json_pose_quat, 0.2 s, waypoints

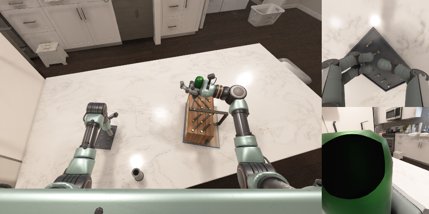R 576 -94 309, 33 94 -3, 94 -33 -3, 0, tips 0 5 137, 12 -31 60, -12 -32 62. L 468 308 19, 1 9 -100, -79 -61 -7, 7, tips 0 12 130, 12 -11 131, -12 -11 130. Base. Head 0 56. Camera 125 0 785, 56 0 -83, 0 -100 0
{"right": {"position": [0.576, -0.094, 0.309], "rotation": [0.410, -0.591, -0.408, -0.562], "gripper": 0.000, "thumb": [0.000, 0.005, 0.137], "index": [0.012, -0.031, 0.060], "middle": [-0.012, -0.032, 0.062]}, "left": {"position": [0.468, 0.308, 0.019], "rotation": [0.044, -0.898, 0.438, 0.015], "gripper": 0.007, "thumb": [0.000, 0.012, 0.130], "index": [0.012, -0.011, 0.131], "middle": [-0.012, -0.011, 0.130]}, "base": [0.000, 0.000, 0.000], "head": [0.001, 0.977]}

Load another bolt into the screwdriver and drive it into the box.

{"right": {"position": [0.575, -0.093, 0.308], "rotation": [0.410, -0.593, -0.407, -0.561], "thumb": [0.000, 0.018, 0.130], "index": [0.012, 0.012, 0.021], "middle": [-0.012, 0.010, 0.020]}, "left": {"rotation": [0.043, -0.898, 0.437, 0.015], "gripper": 0.006, "thumb": [0.000, 0.013, 0.130], "middle": [-0.012, -0.011, 0.131]}, "head": [0.001, 0.979]}
